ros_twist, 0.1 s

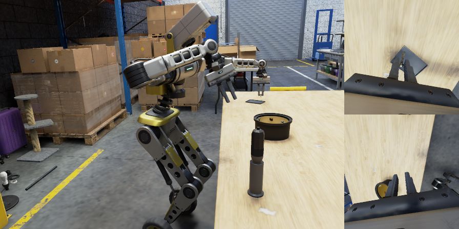R 408 -300 235, 43 0 -91, -78 -50 -37, 19. L 399 570 64, 2 -6 -100, -98 -18 -1, 14. Base. Camera 649 -1258 467, -44 85 -28, 89 45 -6

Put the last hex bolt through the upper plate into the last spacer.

right_twist: {linear: {x: 0.000, y: 0.000, z: 0.000}, angular: {x: 0.00, y: 0.00, z: 0.00}}
right_gripper: {position: 0.019}
left_twist: {linear: {x: 0.047, y: -0.191, z: 0.044}, angular: {x: 0.51, y: 0.00, z: -1.10}}
left_gripper: {position: 0.011}
cmd_vel: {linear: {x: 0.000, y: 0.000}, angular: {z: 0.00}}
